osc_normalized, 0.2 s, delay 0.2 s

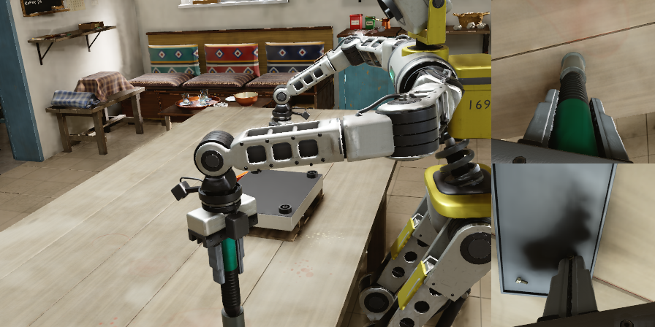R 444 -490 16, 5 2 -100, -47 88 0, 2. L 416 537 168, 0 1 -100, -61 -79 -1, 31. Base. Camera 217 1303 647, 19 -92 -34, -98 -17 -7

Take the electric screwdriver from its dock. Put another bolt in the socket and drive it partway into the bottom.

[0.055, 0.120, 0.073, -0.005, -0.076, 0.171, 1.00, 0.000, 0.007, 0.214, 0.000, 0.000, 0.000, 1.00, 0.000, 0.000, 0.000]
